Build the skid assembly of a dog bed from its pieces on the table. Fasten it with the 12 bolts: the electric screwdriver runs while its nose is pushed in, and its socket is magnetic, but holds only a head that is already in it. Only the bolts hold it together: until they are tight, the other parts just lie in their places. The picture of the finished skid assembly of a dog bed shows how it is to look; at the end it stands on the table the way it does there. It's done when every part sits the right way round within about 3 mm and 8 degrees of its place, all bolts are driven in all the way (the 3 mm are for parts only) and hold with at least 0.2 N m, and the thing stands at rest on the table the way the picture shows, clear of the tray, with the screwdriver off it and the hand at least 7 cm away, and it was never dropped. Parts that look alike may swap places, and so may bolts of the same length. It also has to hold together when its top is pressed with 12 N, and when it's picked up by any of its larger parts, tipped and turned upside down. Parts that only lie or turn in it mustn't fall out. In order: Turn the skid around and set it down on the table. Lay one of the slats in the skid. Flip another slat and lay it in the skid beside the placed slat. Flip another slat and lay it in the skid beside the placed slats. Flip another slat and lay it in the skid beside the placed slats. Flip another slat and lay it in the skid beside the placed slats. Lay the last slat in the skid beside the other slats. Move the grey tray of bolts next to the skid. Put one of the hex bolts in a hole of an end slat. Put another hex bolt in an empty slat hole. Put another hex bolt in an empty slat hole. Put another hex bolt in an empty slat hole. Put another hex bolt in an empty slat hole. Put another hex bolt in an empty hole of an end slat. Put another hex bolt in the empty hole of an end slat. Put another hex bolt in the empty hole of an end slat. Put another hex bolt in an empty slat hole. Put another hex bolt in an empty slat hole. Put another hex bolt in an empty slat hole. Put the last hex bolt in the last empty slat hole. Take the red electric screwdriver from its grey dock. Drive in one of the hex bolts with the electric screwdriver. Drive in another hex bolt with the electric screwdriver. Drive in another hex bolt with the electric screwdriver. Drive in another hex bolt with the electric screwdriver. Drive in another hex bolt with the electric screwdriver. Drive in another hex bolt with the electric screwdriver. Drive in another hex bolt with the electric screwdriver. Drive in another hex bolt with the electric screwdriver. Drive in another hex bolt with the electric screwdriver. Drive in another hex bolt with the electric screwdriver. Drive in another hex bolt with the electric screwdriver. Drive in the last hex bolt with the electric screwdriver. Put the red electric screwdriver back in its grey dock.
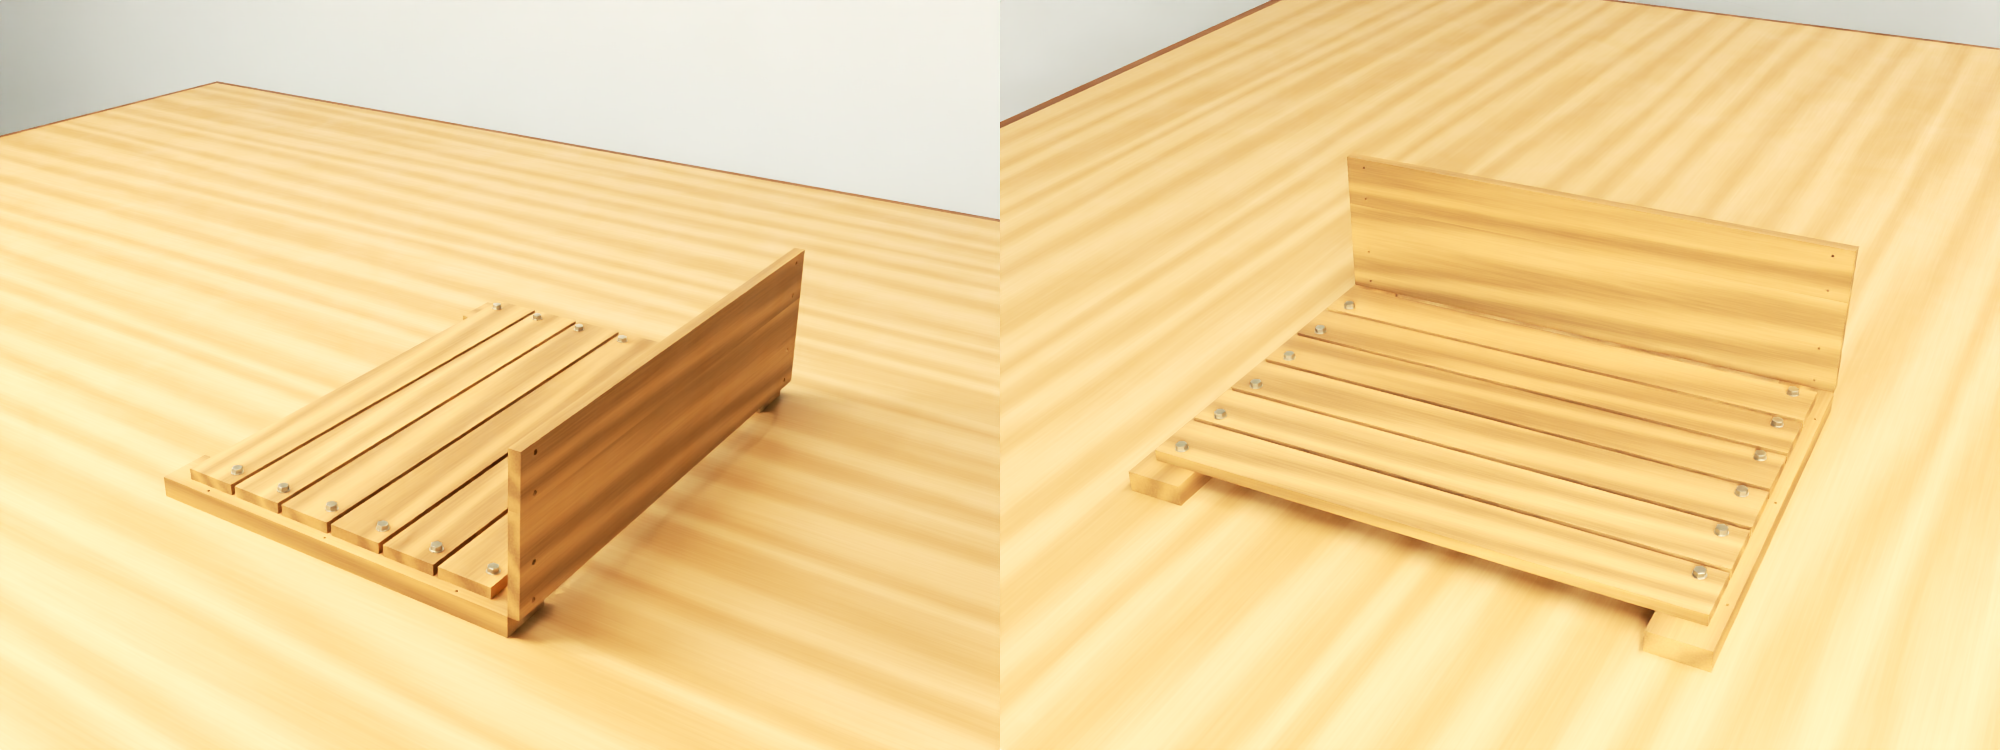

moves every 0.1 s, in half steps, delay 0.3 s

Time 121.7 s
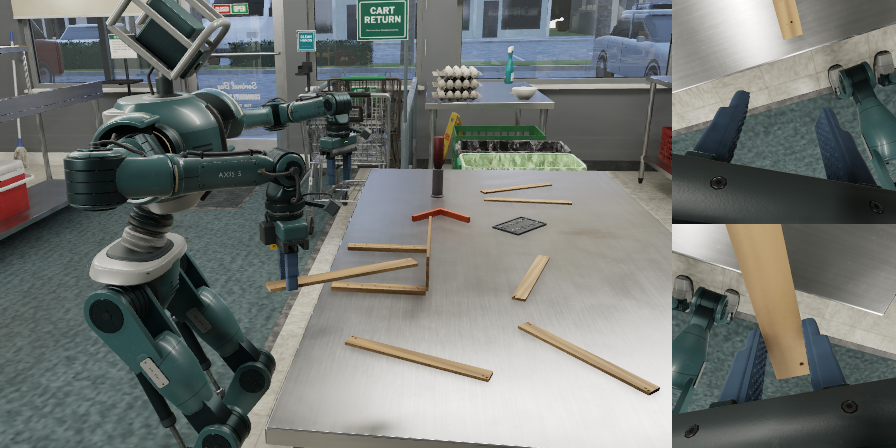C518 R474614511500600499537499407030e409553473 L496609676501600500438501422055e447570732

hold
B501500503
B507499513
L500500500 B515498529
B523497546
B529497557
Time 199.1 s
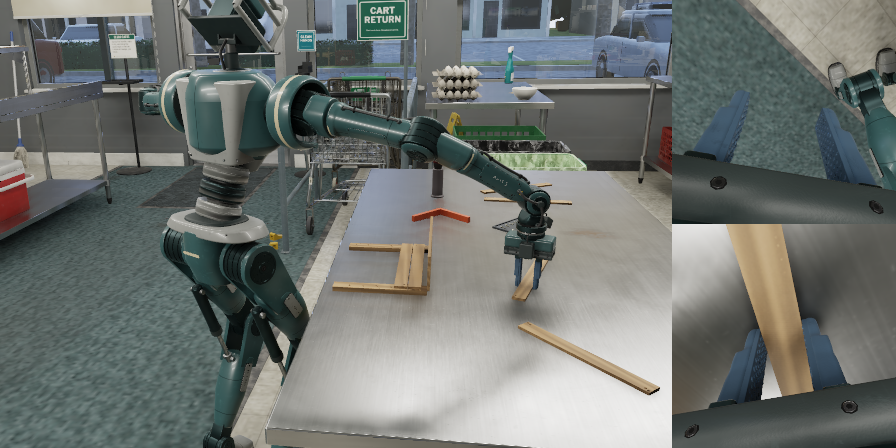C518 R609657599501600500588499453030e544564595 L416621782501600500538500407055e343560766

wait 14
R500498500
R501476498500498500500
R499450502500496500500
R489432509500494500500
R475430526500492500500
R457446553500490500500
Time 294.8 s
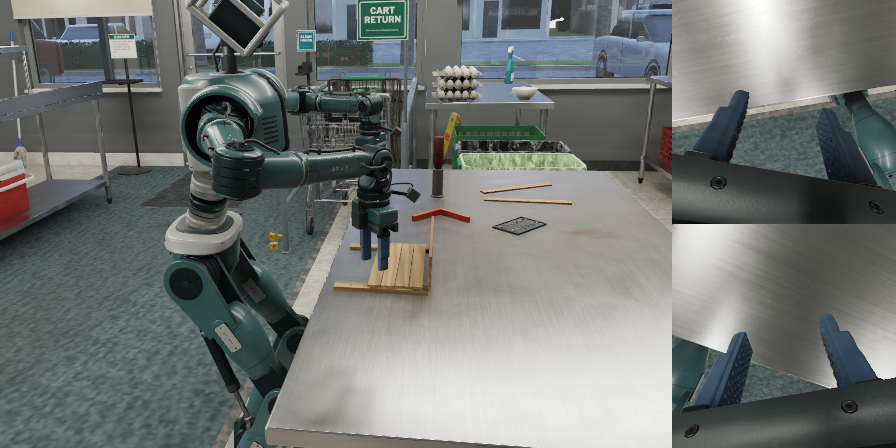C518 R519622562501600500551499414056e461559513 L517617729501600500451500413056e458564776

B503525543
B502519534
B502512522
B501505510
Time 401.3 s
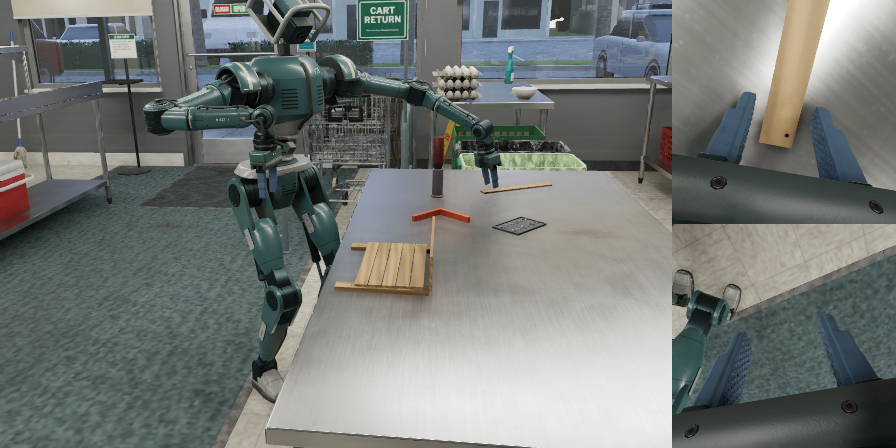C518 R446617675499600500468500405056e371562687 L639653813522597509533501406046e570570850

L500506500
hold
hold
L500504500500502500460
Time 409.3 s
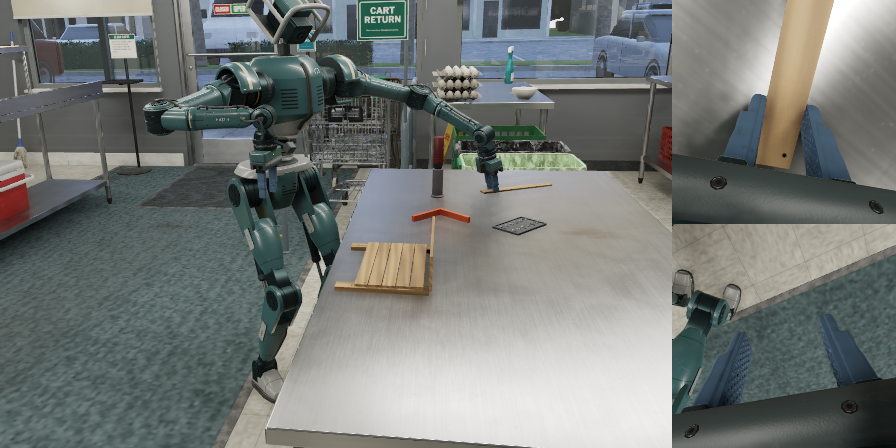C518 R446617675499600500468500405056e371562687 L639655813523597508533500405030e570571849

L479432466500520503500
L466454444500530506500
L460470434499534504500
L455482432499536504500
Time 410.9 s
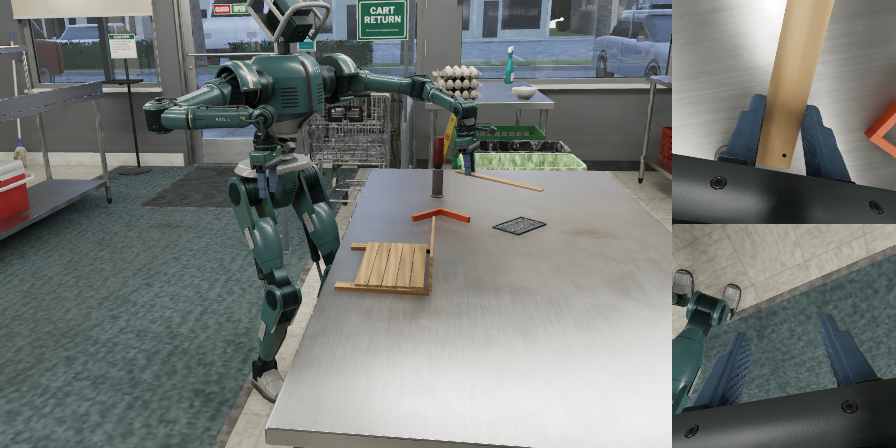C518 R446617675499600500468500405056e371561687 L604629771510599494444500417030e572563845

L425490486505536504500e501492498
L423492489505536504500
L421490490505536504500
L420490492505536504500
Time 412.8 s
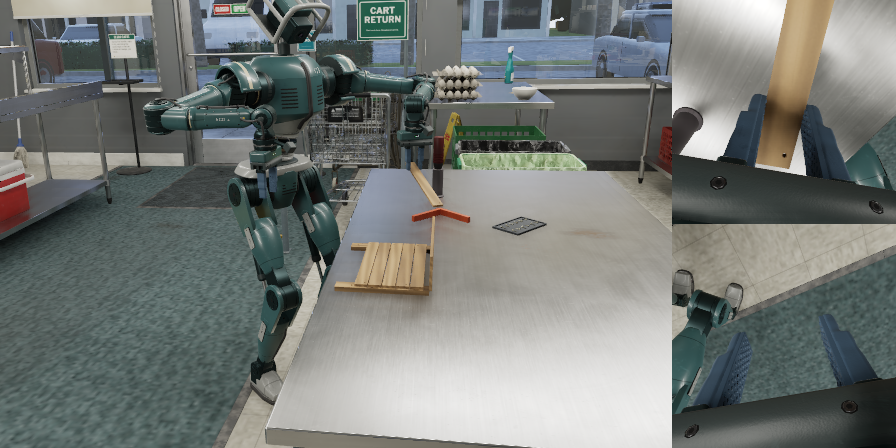C518 R446617675499600500468500405056e371562687 L558622764500600499402500480030e574562838

B511482518
B514477523
B517473527
B520469531
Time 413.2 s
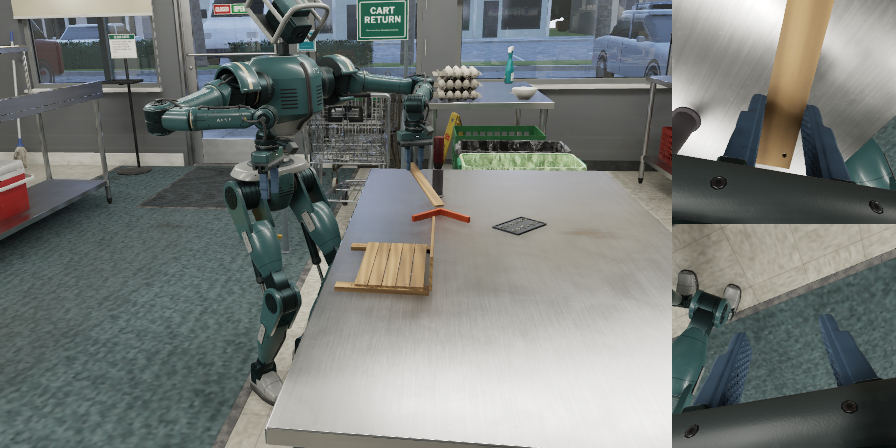C518 R449616669499600500472499404056e374562679 L558622763500600499403500476030e571562837

B522467533
B522467534
B522467534
B521468533
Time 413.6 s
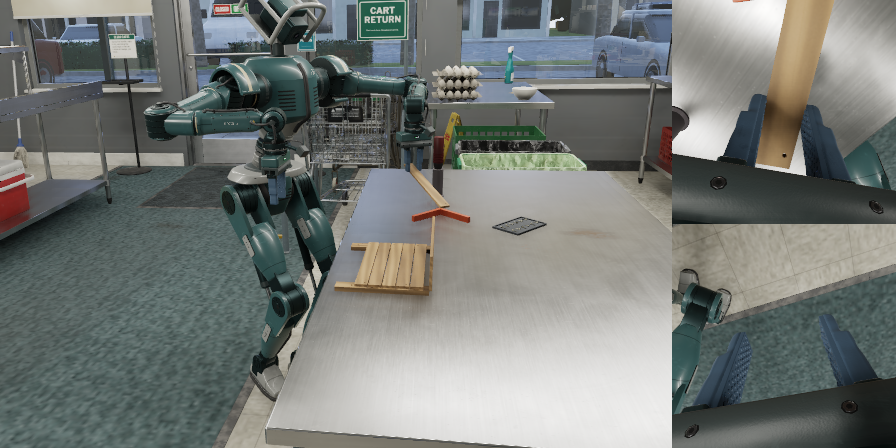C518 R457617655499600500481500402056e381562658 L557622758501600499406500467030e563562833

B519470530
B517473527
B515477523
B511482518
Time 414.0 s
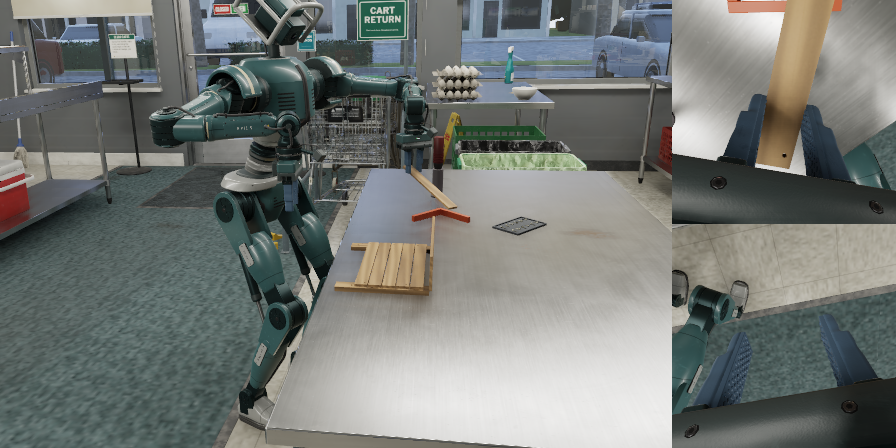C518 R467617640499600500491500400056e392562635 L556622752501600500409500458030e555562828

B508488513
B504494507
B501497503
B501495504
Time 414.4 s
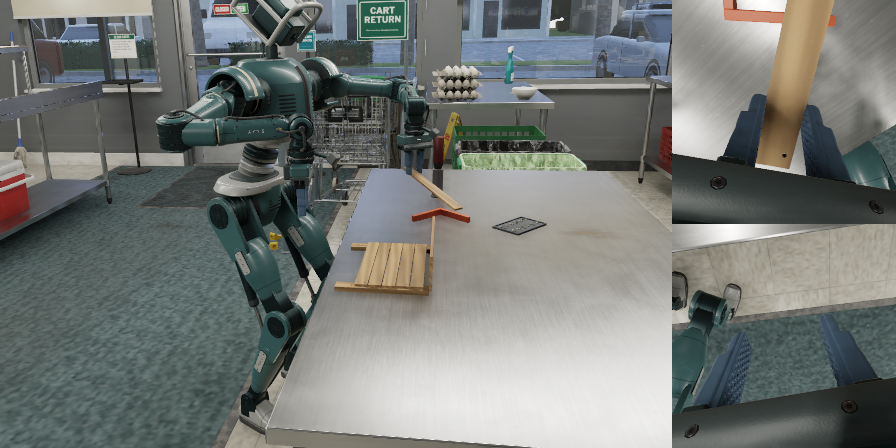C518 R474617632499600500496500400056e399562623 L556622749501600500412500453030e551562825

B503490509
B504484514
B506478519
B507474522
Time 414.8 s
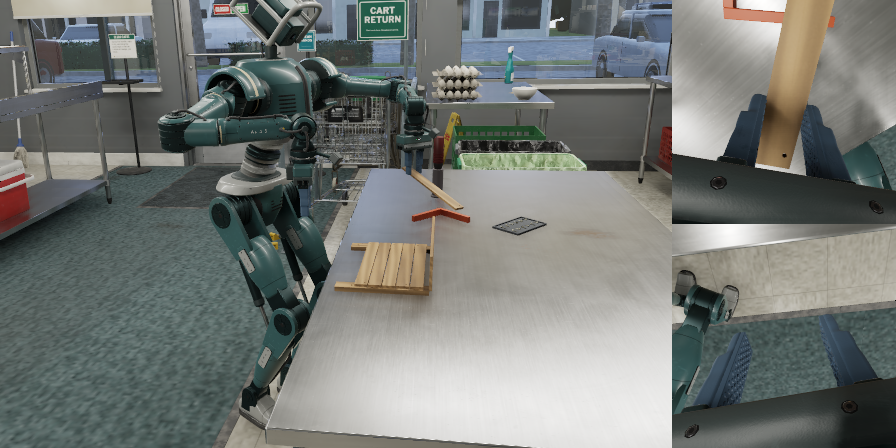C518 R475616630499600499498499400056e401562620 L556622749501600499413500451030e549562824

B508471525
B509468528
B510466530
B510465530
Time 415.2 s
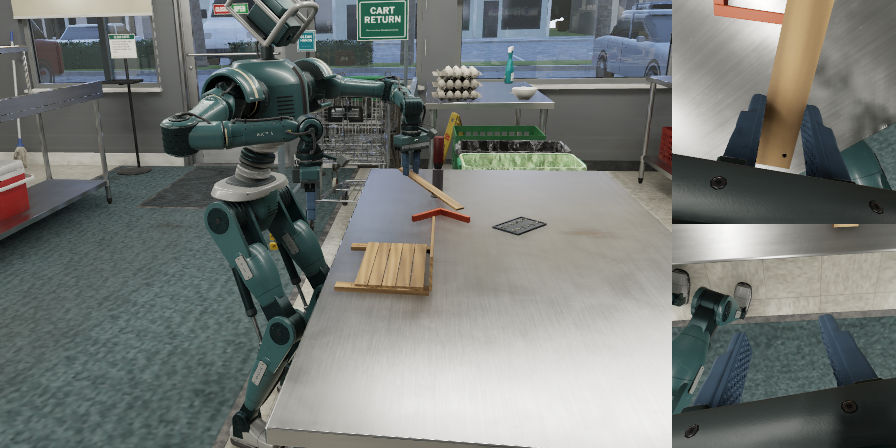C518 R480617622499600499505499400056e407562607 L552622746501600500416500445030e541562820

B510465530
B510466530
B509468529
B508471526
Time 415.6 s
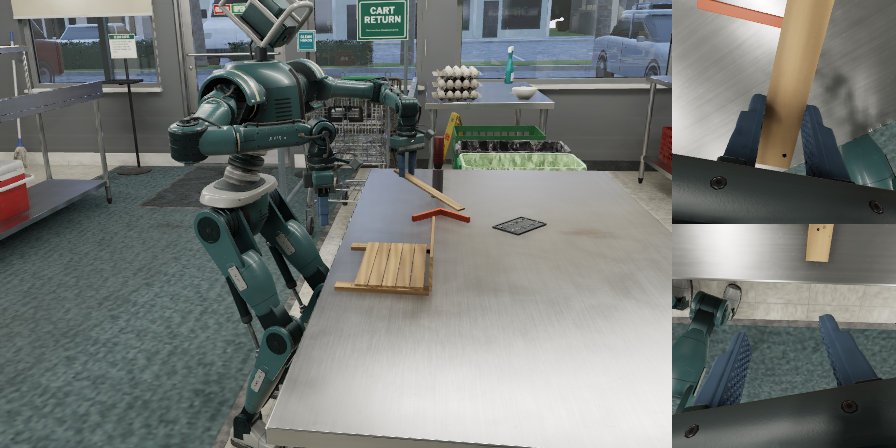C518 R488617611499600499514500401056e416562589 L548622741501600500422500438030e530562814

B507474523
B506478520
B505482516
B503487511
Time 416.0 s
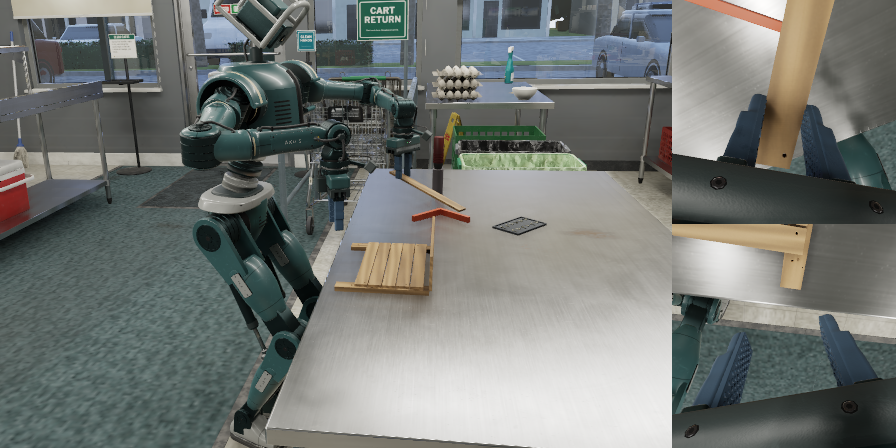C518 R496617602500600499522500402056e426562574 L545622737501600500427500432030e521562808

B502493506
B501497503
B500496503
B499491507
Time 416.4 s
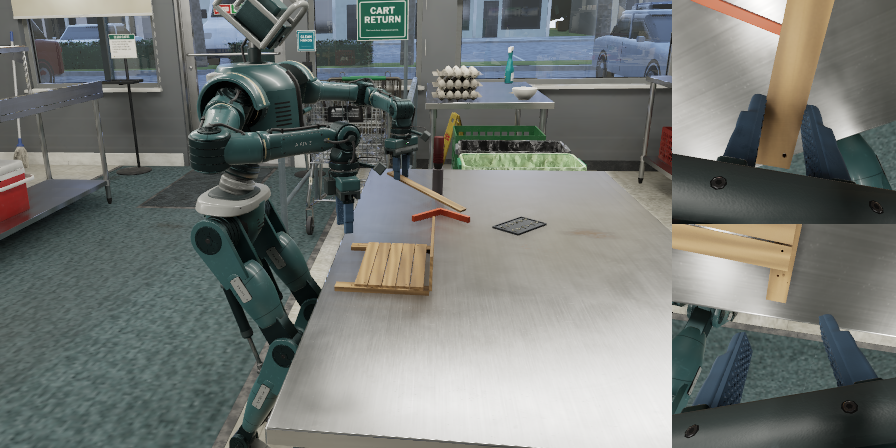C518 R500617598500600500526500403056e431562568 L544622734501600500430500429030e517562805

B499485513
B500479518
B500475521
B499472524
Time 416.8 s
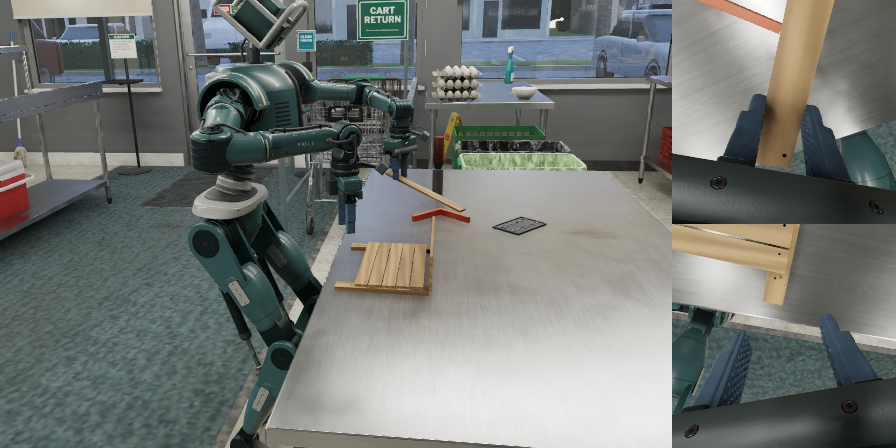C518 R501616596500600499528499404056e433562564 L542622734501600500431500427030e513562803

B499469527
B500466529
B500465530
B499465530
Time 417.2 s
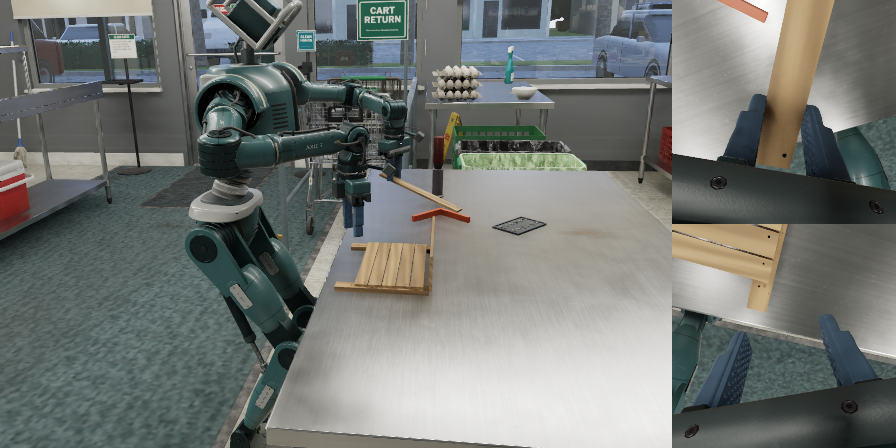C518 R505616590500600499535499406056e440562553 L536622730501600500437500423030e503562797

B499465530
B500466529
B500469527
B499472524
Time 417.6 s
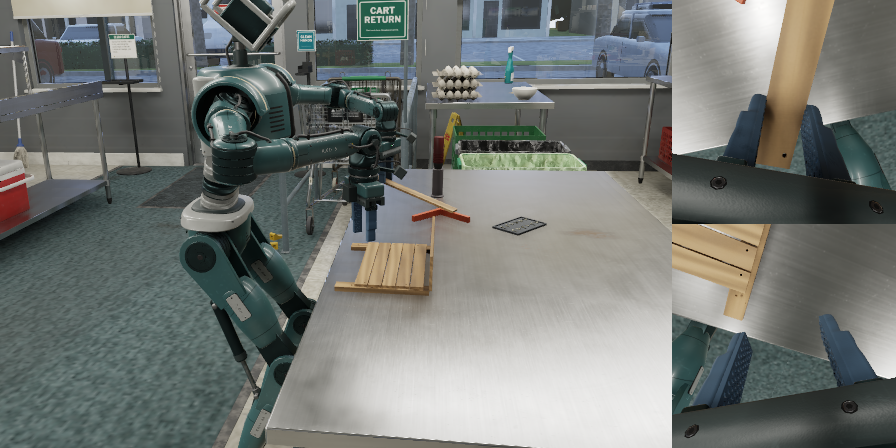C518 R512616582500600499544499410056e450562539 L530622724501600500444500417030e490562788

B499476521
B500480517
B500485513
B500490509
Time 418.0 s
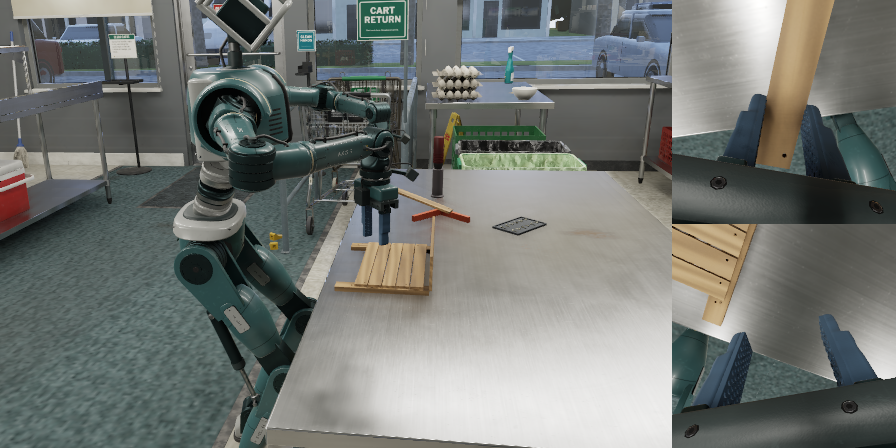C518 R517617576500600499550500414056e459562529 L524622719501600500451500413030e480562780

hold
hold
hold
hold
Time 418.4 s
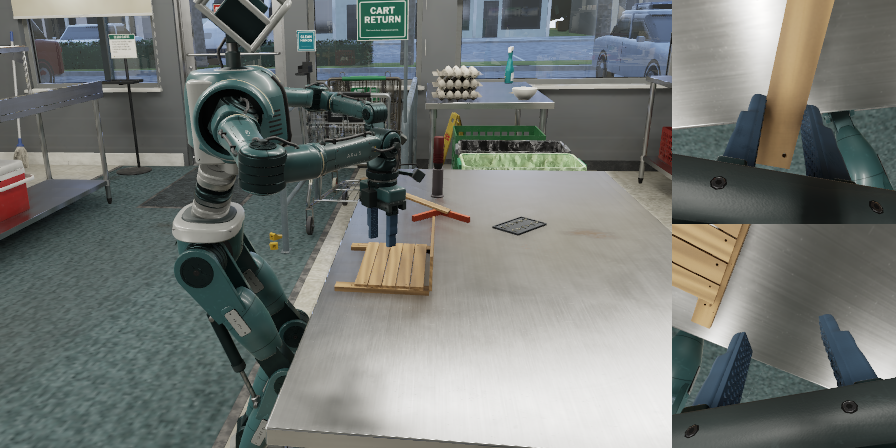C518 R520617574500600499553500415056e463562525 L523622718501600500453500412030e476562777

hold
hold
hold
hold
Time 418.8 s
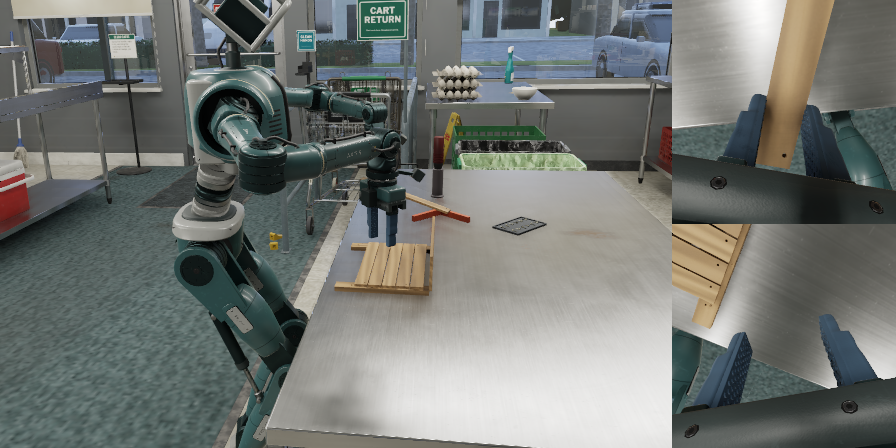C518 R520617574500600499553500415056e463562525 L523622718501600500453500412030e476562777

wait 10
L500486500500508497500
L501466498501520496500
L497460485501528493500
L490470465501532493500
L486484449502536491500
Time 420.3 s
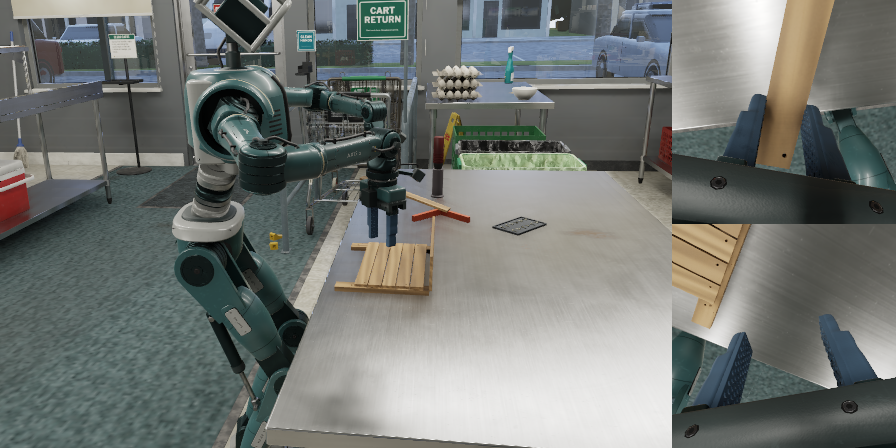C518 R520617574500600499553500415056e463562525 L523619718503600500447501415030e476561777

L481494439501536490500
L478498436499534492500
L480500435498534493500
L481500433497536492500
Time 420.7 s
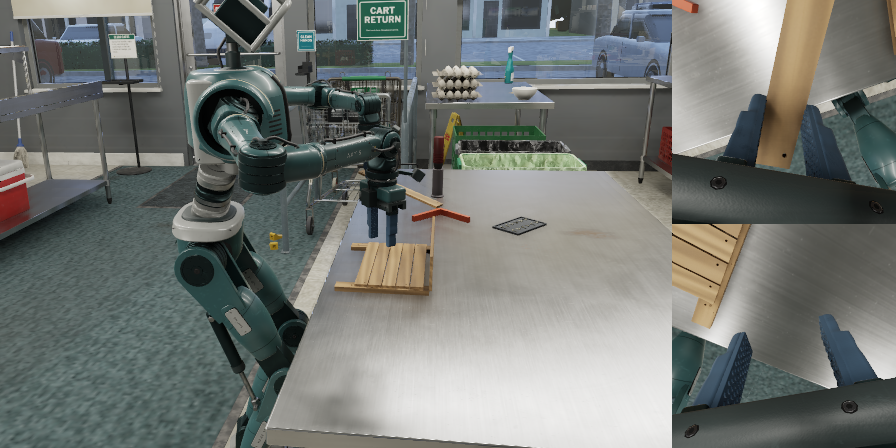C518 R520617574500600499553500415056e463562525 L520614707509600499427507432030e480560774

L481502431497536492500e535502469
L482500429497536492500
L482498429495536493500
L481498431494534492500
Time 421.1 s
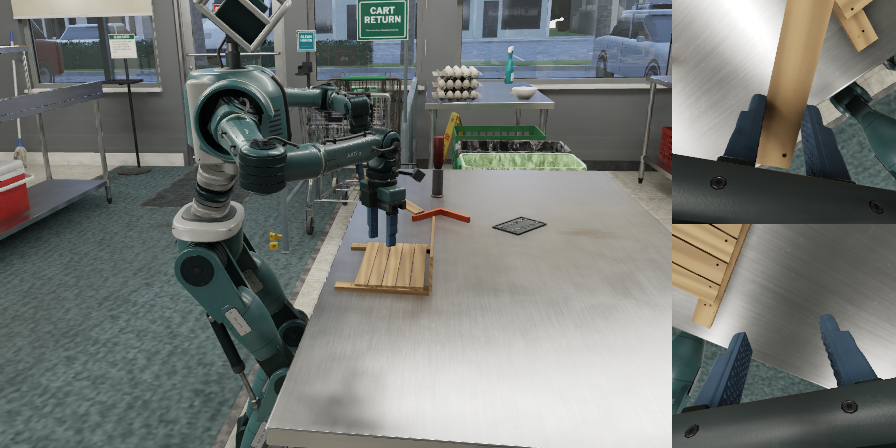C518 R520617574500600499553499415056e463562525 L515615693515599495412511454030e488562768

L481500431494534492500
L481502431495536493500
L479504429495536493500
L481520436492532493500
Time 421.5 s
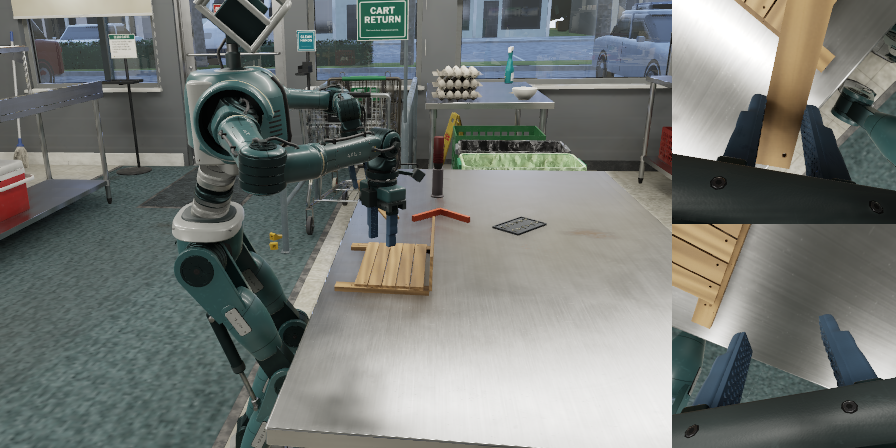C518 R520616574500600499553499415056e463562525 L511614677518597487403515479030e495563759

L483540446493530496500
L490554465494522498500
L499562483497512497500e495528493
L501566496497508497500
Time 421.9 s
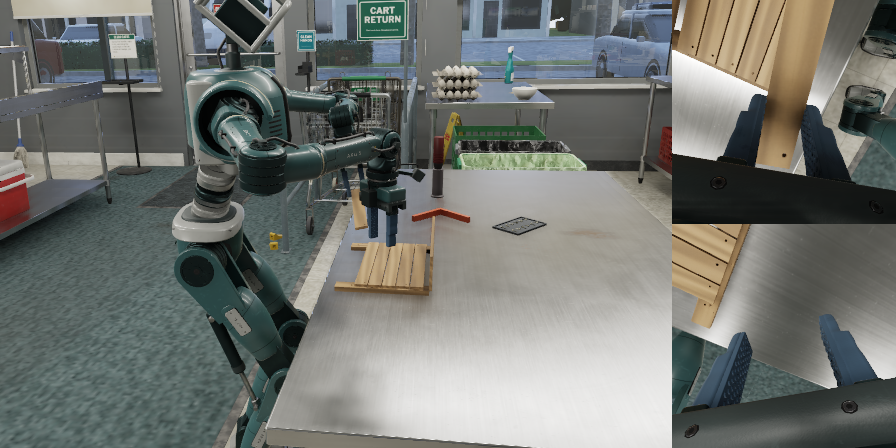C518 R520617574500600499553499415056e463562525 L507619664517596478402519504030e500568750

L503566500498506499500
L502568501498504499500
L498568499498504499500
L497562500498504499500
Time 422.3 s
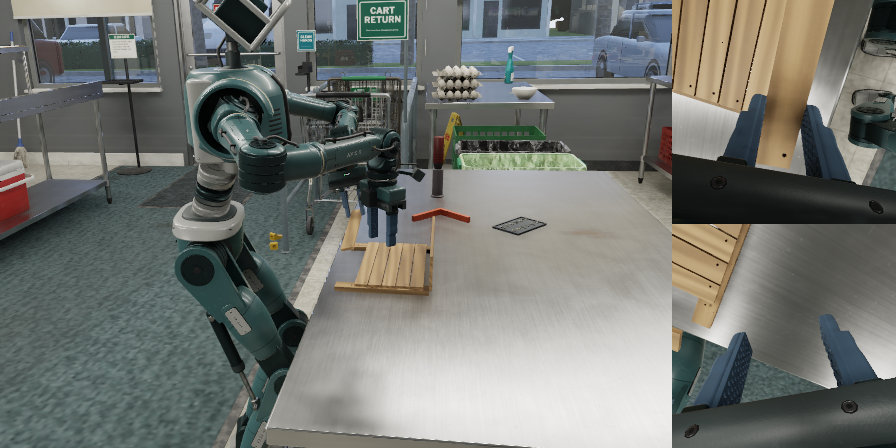C518 R520617574500600499553500415056e463562525 L507634661517595475403520511030e498575749

L498554499498504499500
L500536500
hold
hold
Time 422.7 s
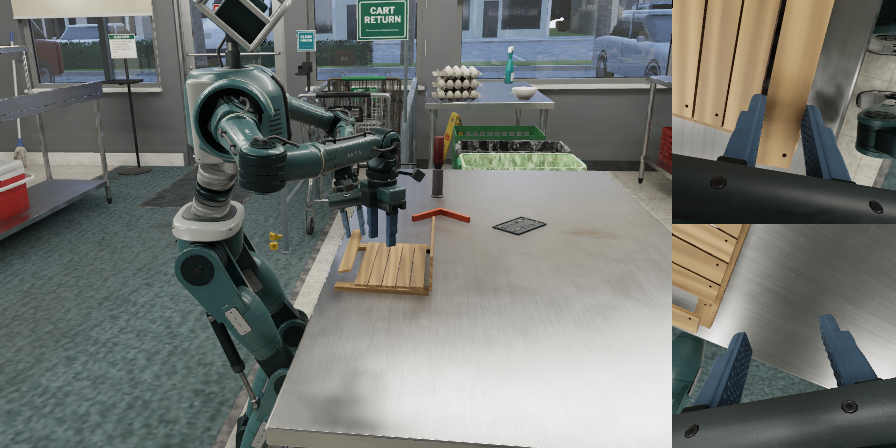C518 R520617574500600499553500415056e463562525 L506648661517595474403521514030e496582749

hold
L500500500
hold
hold
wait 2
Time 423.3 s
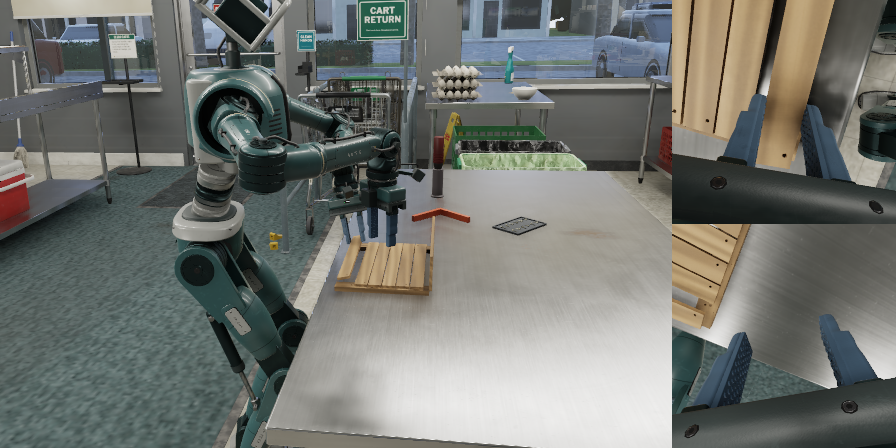C518 R520617574500600499553500415056e463562525 L506649661517595473403521514030e495583749

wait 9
L504506498499502502500
L508512497
L511514496
L508510497500502500500
L504506498
hold
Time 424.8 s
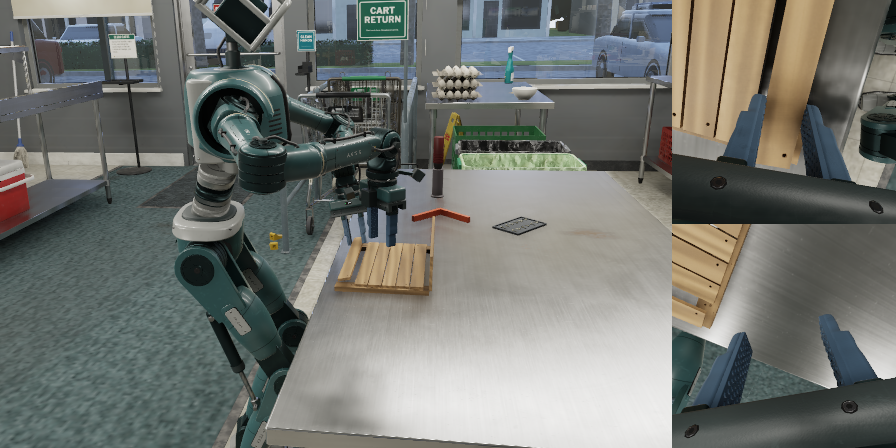C518 R520617574500600499553500415056e463562525 L508651661516595473403521515030e495583748

hold
hold
hold
hold
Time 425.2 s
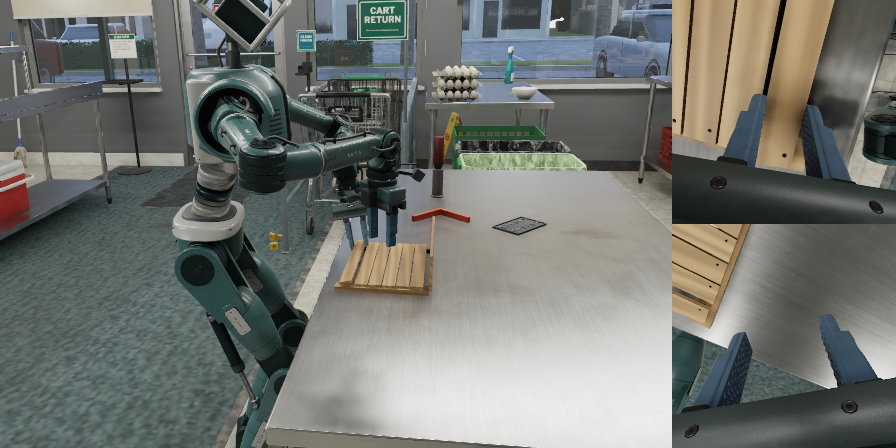C518 R520617574500600499553500415056e463562525 L509652660516595473403521516030e496584748

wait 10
L500502497
L498504496
hold
L500502500500500500515
L500502500500500500508
hold
hold
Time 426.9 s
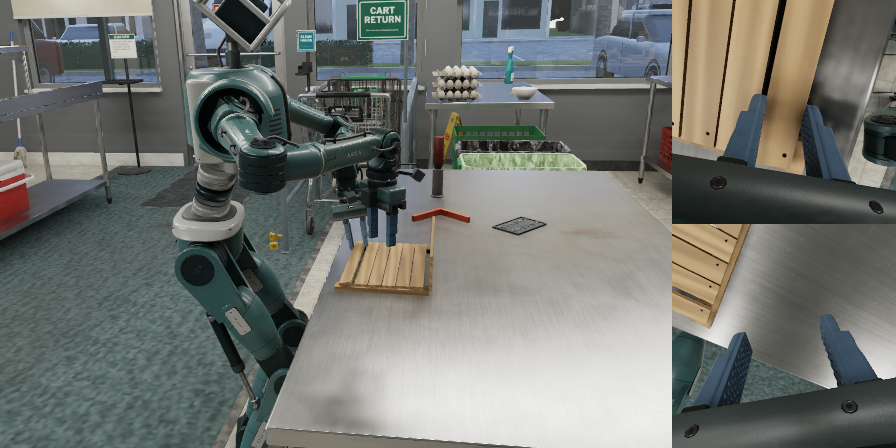C518 R520617574500600499553500415056e463562525 L508653660516595473403521516030e496584747

L498496496500500500497
L496488483504498498500
L491486461510498498492
L487492436518496497500e538504406
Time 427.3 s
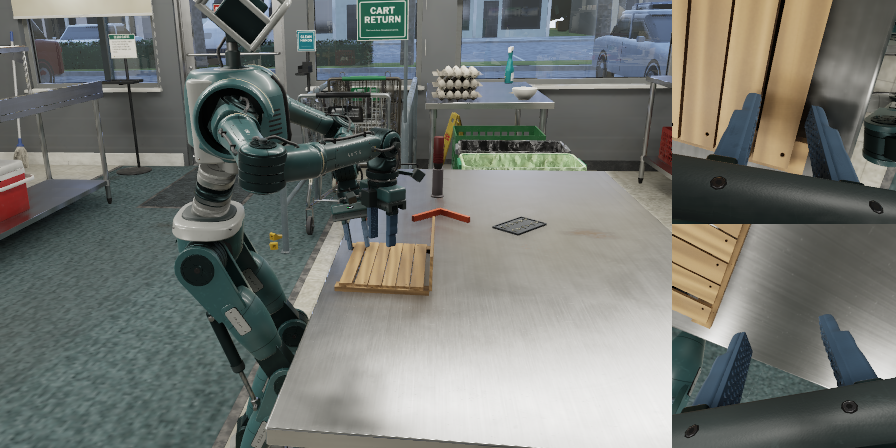C518 R520617574500600499553500415056e463562525 L508653660516595473403521516035e496584747

L481498421521494497492
L478500418522494495500
L479502429520496496497
L486506451513498498500
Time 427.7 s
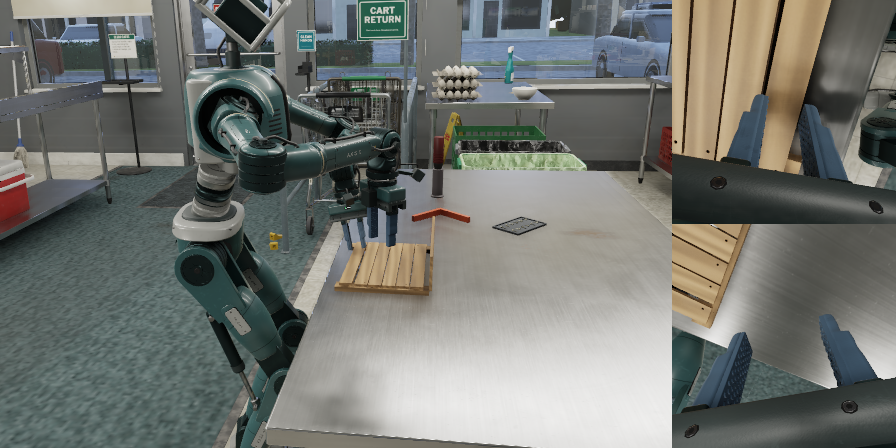C518 R520617574500600499553499415056e463562525 L506651649518597483403521515022e502585729

L492510475508498499500
L497510492
L500506500
L502504501
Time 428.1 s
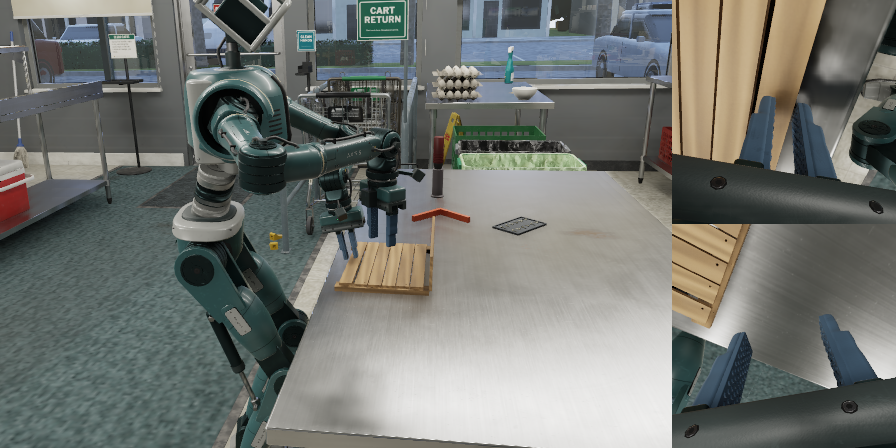C518 R520617574500600499553499415056e463562525 L502652636521598496403521515016e503587710

L504504501
L506502500
L506502500
L504502498
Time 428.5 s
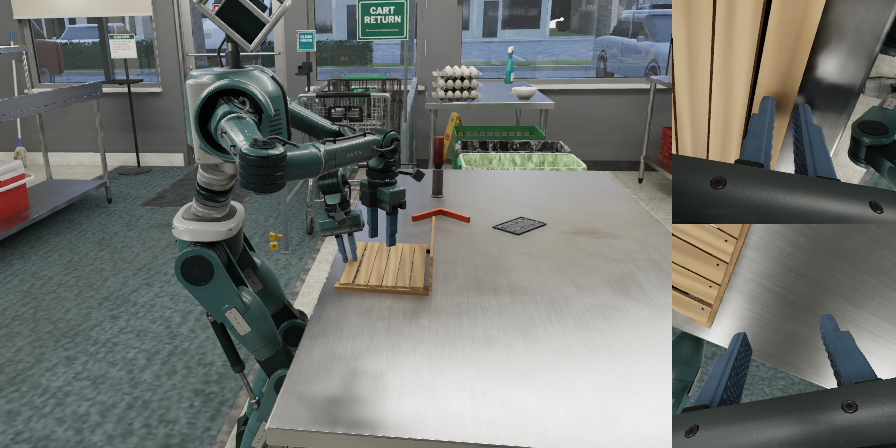C518 R520616574500600499553499415056e463562525 L502653635521598496403521515016e503588710

L504502498
L506502502
hold
L504502498
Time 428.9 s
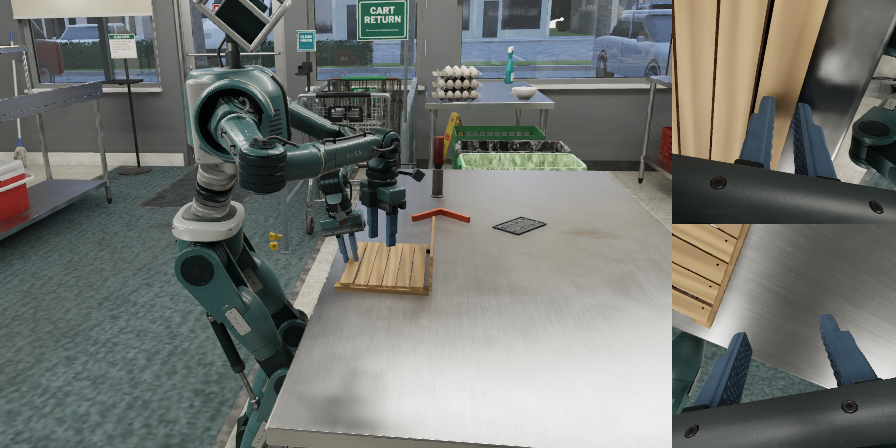C518 R520617574500600499553499415056e463562525 L503653635521598497403521515016e503588710

hold
L504502501
L506502502
L507502501
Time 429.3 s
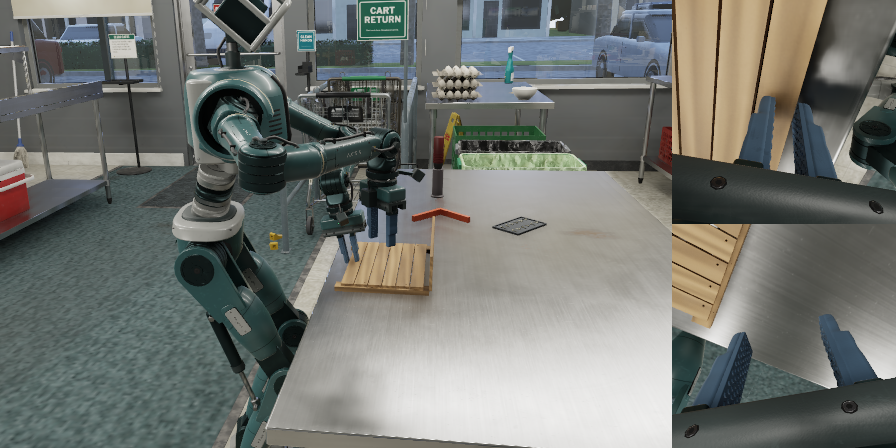C518 R520616574500600499553499415056e463562525 L503653635521598497403521515016e503588710

L506502500
L503504500
hold
L501504498
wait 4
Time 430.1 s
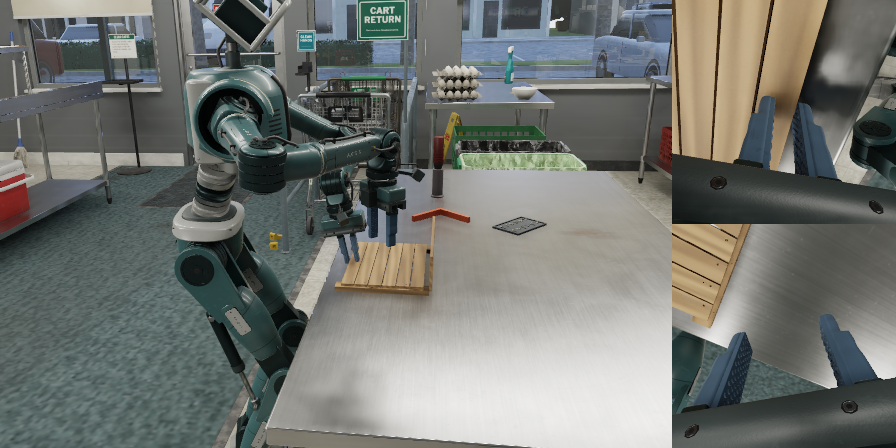C518 R520616574500600499553499415056e463562525 L503653635521598497403521515016e503588710

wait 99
L500498500
L496480502499496502500
L495462506499488502504
L497456516500478503500
L502460531500470506503
L507468559500468506500e507486551
L508474583500470506504
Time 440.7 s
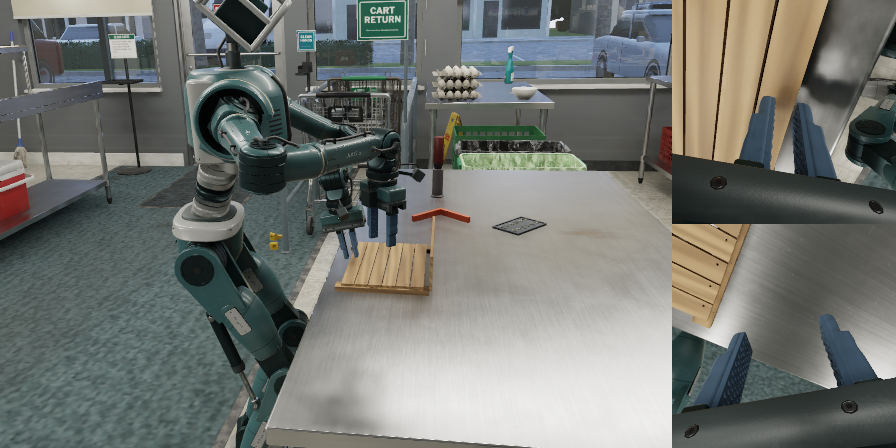C518 R520617574500600499553500415056e463562525 L502648636520598497402520509020e504586712

L507480596500470506500
L507482599499472504505
L510482599499472504500
L510482599500472506504
